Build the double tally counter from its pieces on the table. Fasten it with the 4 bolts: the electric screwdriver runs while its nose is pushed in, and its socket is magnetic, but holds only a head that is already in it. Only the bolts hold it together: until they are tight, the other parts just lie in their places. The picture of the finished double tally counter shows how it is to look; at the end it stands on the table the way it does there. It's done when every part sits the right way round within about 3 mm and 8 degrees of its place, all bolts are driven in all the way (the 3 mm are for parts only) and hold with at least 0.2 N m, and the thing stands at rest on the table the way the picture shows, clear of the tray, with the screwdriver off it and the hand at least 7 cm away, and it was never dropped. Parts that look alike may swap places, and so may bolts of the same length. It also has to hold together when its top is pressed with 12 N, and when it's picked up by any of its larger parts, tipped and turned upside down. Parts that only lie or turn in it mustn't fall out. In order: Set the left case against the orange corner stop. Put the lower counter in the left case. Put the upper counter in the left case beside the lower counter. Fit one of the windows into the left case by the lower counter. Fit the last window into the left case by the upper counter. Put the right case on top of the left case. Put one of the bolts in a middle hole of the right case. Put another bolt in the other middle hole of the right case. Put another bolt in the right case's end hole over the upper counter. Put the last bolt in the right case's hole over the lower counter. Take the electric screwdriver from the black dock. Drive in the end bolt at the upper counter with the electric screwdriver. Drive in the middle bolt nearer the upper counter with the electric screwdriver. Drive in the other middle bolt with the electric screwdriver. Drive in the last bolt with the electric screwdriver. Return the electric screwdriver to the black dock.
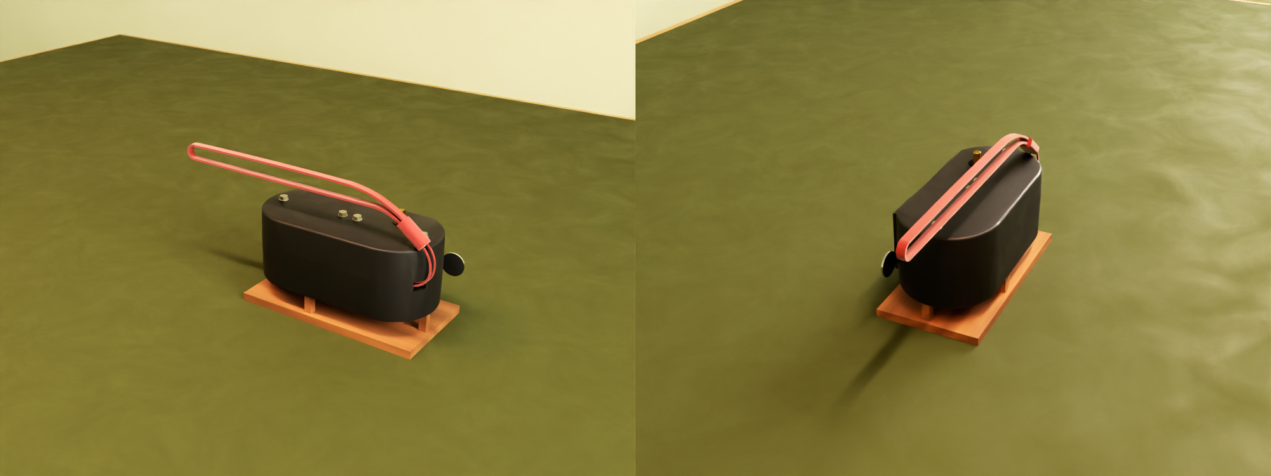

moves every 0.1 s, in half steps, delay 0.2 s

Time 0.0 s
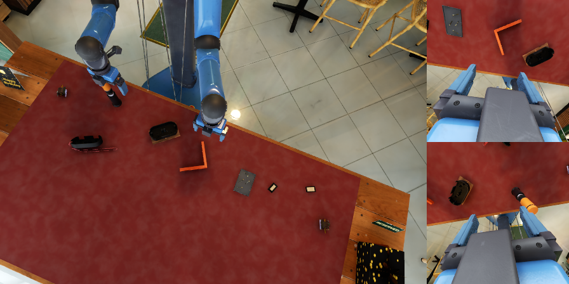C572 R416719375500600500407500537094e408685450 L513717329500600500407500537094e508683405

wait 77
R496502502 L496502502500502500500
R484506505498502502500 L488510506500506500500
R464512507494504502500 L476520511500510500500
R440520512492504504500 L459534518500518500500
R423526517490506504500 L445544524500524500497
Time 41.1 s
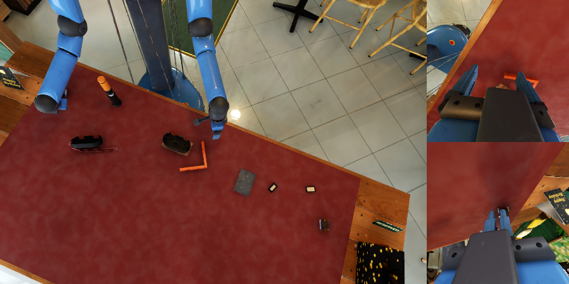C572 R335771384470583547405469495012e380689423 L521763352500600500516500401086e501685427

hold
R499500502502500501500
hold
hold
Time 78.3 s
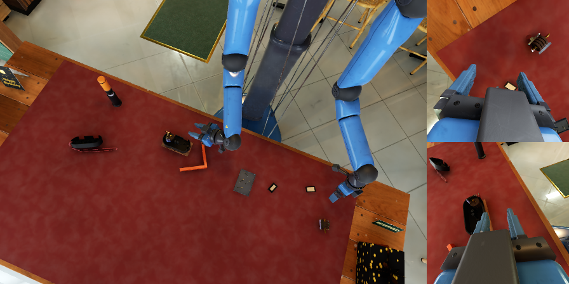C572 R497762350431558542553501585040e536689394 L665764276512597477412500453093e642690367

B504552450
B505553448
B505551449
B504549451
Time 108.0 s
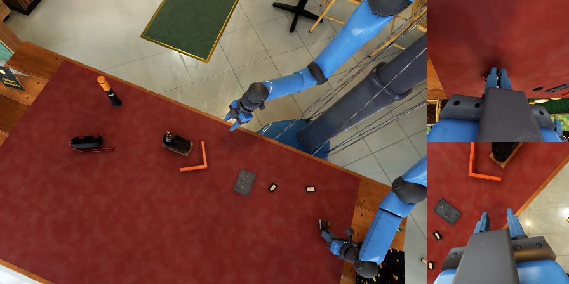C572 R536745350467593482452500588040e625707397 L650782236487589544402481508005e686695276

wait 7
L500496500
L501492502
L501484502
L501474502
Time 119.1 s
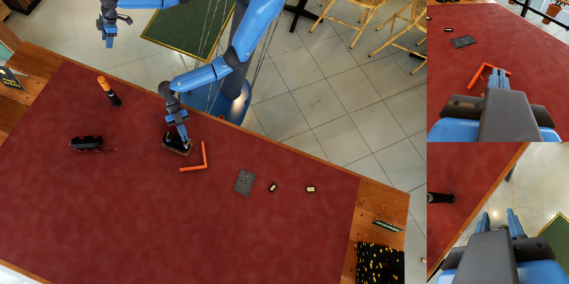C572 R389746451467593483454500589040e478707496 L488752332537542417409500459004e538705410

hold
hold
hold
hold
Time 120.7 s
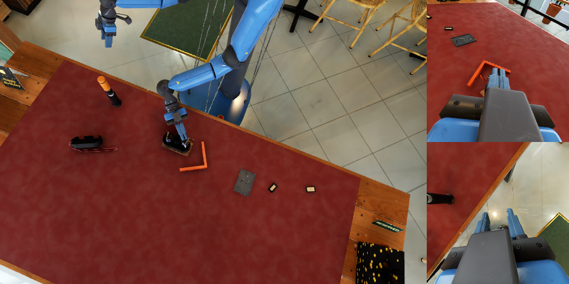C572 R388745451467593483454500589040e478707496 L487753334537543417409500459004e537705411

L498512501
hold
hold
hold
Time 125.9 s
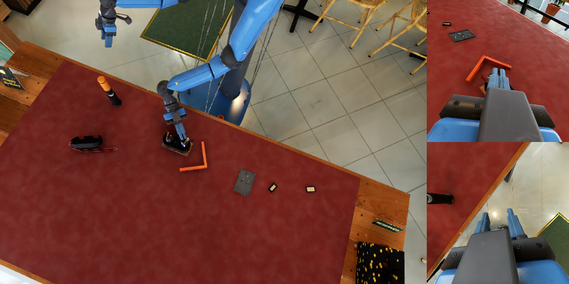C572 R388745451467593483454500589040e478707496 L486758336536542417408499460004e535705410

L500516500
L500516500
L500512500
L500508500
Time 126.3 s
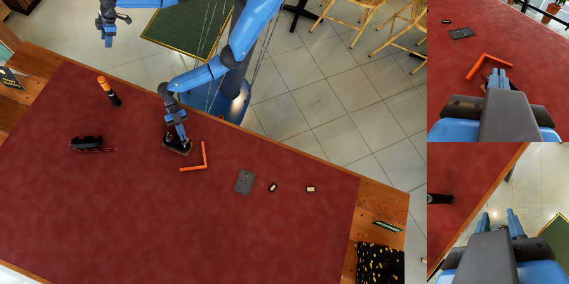C572 R388745451467593483454500589040e478707496 L486762336536542417408499460004e534705410

L501504502
L501502502
L500502500
L500504500
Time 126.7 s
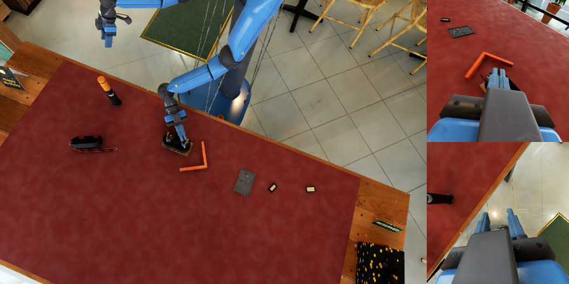C572 R388745451467593483454500589040e478707496 L486763336536542417408499460004e533704410

L500504500
L498504501
L500504500
hold
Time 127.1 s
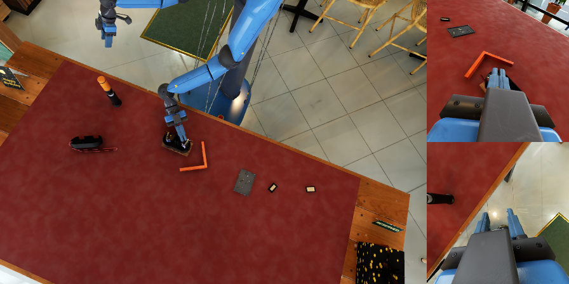C572 R388745451467593483454500589040e478707496 L486764336536542417408499460004e533704409

L500500500
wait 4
L500500500
L500502500
L500504500500498500500
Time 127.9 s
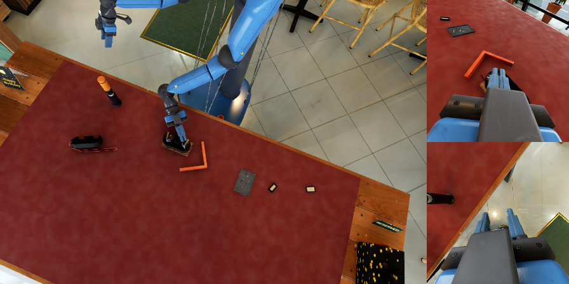C572 R388745451467593483454500589040e478707496 L486765336536542417408499460004e532704409

L500502500500494500500
hold
hold
L501500502500502500500
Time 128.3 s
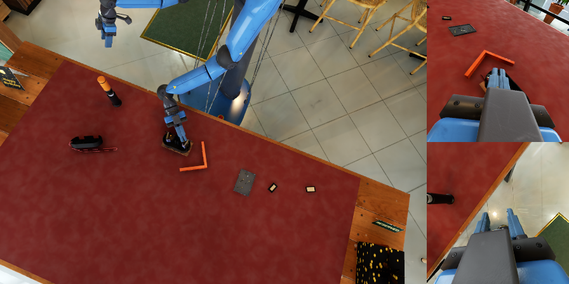C572 R388745451467593483454500589040e478707496 L486765336538542418409499458004e531704409

L501500502498508501500
L501500502500510500500
L500500500500504500500
L500500500500498500500
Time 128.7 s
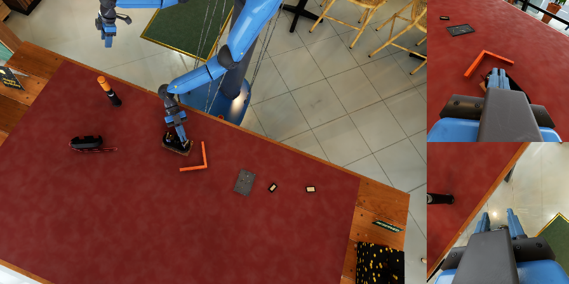C572 R388745451467593483454500589040e478707496 L486766336535542416408499461004e532704409

L500500500500492500500
L500500500500490500500
L500500500
L500500500500502500500
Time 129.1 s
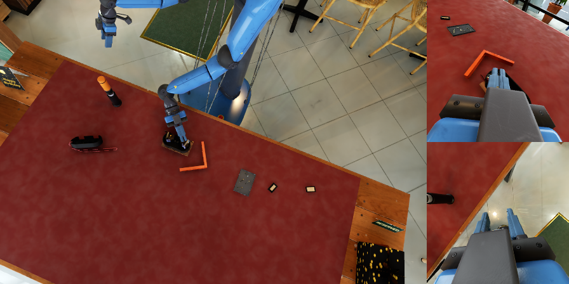C572 R388745451467593483454500589040e478707496 L486766336537542417409499458004e531704409

L500500500500508500500
L500500500500510500500
hold
L500500500500498500500
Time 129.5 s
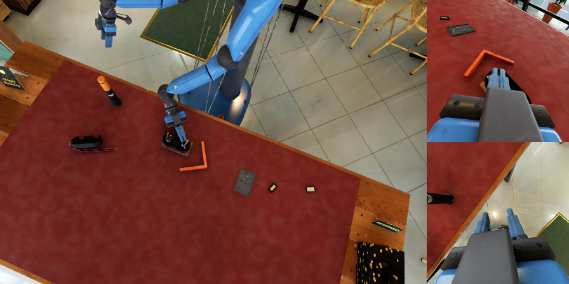C572 R388745451467593483454500589040e478707496 L486766336536542416408499461004e531704409

L500500500500492500500
L500500500500490500500
hold
L500500500500502500500
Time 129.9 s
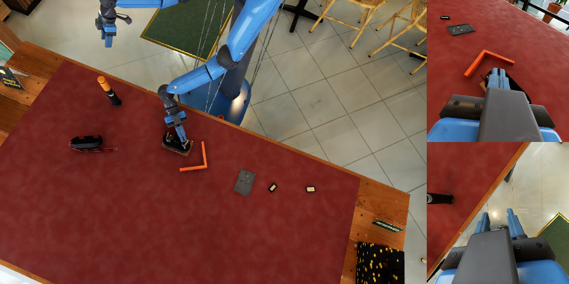C572 R388745451467593483454500589040e478707496 L486766336537542417409499458004e531704409

L500500500500508500500
L501498502500510500500
hold
L501500502500500500500
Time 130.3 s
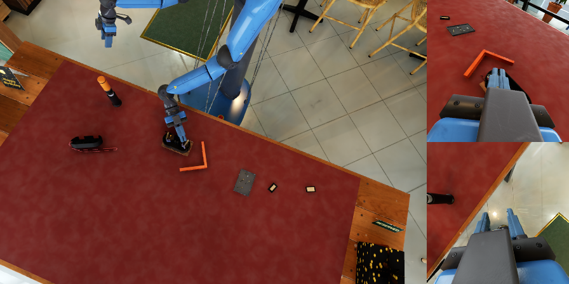C572 R388745451467593483454500589040e478707496 L486766336536542417408500460004e531704409

L498502501500496500500
L498502501500496500500
hold
L500500500
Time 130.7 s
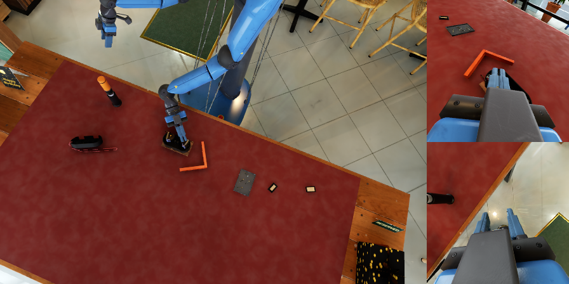C572 R388745451467593483454500589040e478707496 L486766336536542417408500460004e532704409

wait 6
L501500502
hold
L501500502500500500515
L501500502502500499508
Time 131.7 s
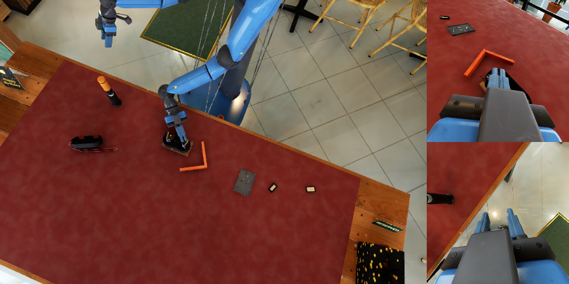C572 R388745451467593483454500589040e478707496 L486766336536542417408499460004e531704409

hold
hold
L500500500
hold
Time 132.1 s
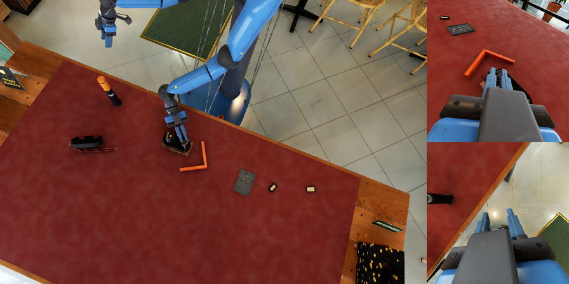C572 R388745451467593483454500589040e478707496 L486767336536542417408500460018e532704409

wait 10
L499498503
L499496505500500500505
L496494512
L493490519500500500521
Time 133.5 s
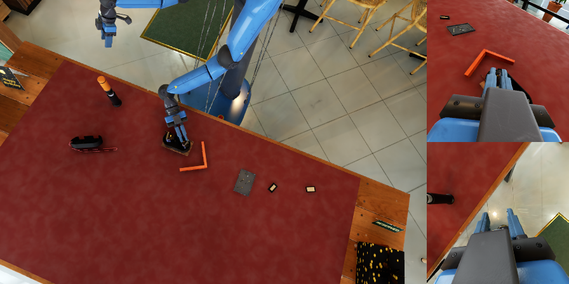C572 R388745451467593483454500589040e478707496 L486767336536542417408500460012e532704409

L489486528
L484482535500500500517
L485484530
L491490520
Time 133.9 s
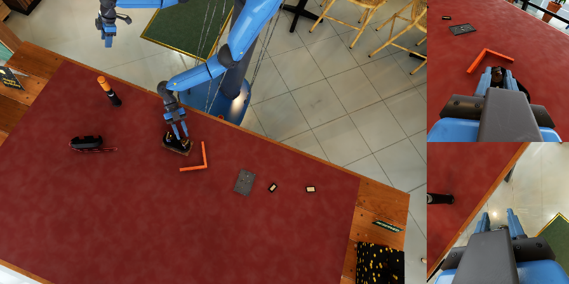C572 R388745451467593483454500589040e478707496 L485764341536542417408500460033e532704410

L496496512
hold
hold
hold
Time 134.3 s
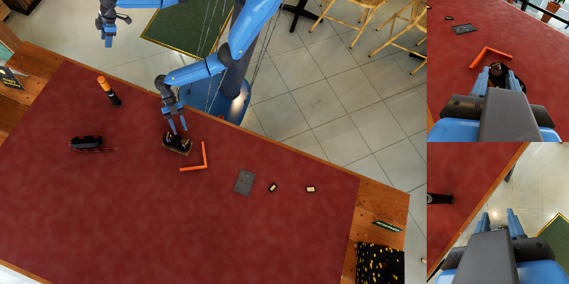C572 R388745451467593483454500589040e478707496 L482762346536542417408500460040e532704412

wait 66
L502498499
L508498498503498498500
L516496495509498495500
L528494492517496490500
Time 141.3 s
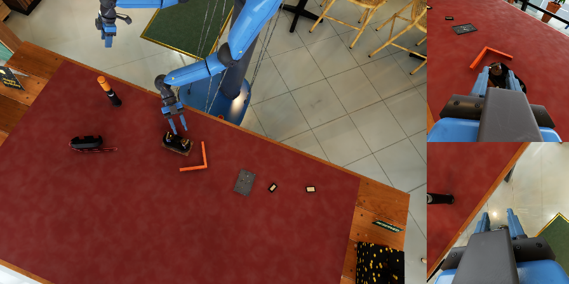C572 R388745451467593483454500589040e478707496 L483762346536543417408500460040e532704412

L539492488524494485500
L544490485528494485500
L549492484530494484503
L551494483533496485500
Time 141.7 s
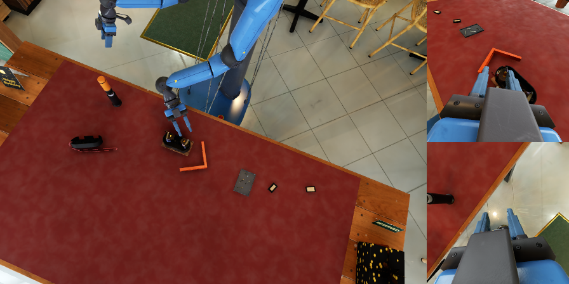C572 R388745451467593483454500589040e478707496 L489761343543551425410514458040e535705411

L549494484532496487500
L549496484531498490500
L549496484533498492495
L551494483534500494500
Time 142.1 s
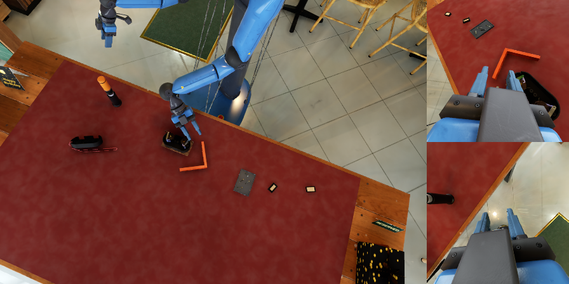C572 R388745451467593483454500589040e478707496 L500759340551563441414533461043e540706410

L552494482535502495500
L552494482536502497505
L551494483535502500500
L551494483533504504500
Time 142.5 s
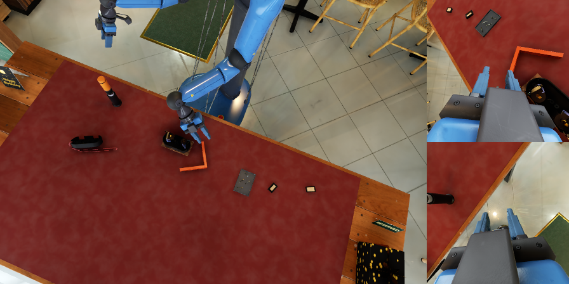C572 R388745451467593483454500589040e478707496 L512758336553574459415546473038e543706409

L552494482532506506500
L554496481531508509500
L552496478531510512503
L552496478530510515500
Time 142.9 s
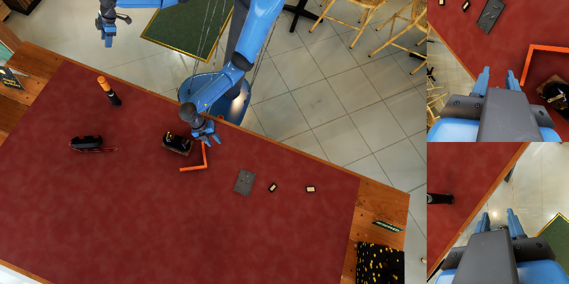C572 R388745451467593483454500589040e478707496 L523757332549584478413547489038e546706407

L555498478528510516500
L554498477525512518500
L553496475521514522495
L555498476517516525500
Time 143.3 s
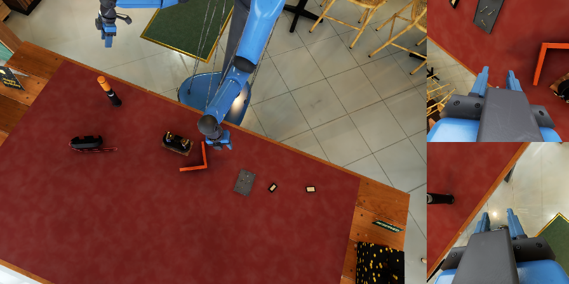C572 R388745451467593483454500589040e478707496 L535757327537593494407537506041e548706403

L558500476516516526494
L559498473511516526505
L558496469507518526500
L558498469502518527500
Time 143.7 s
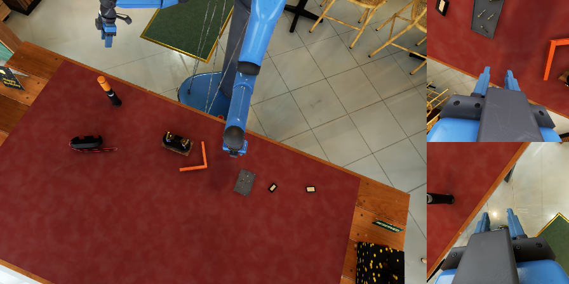C572 R388745451467593483454500589040e478707496 L547757321518598504404516521035e551705398

L559498471501518528500
L557498470496518528500
L557496467491516527500
L560498468487516524500
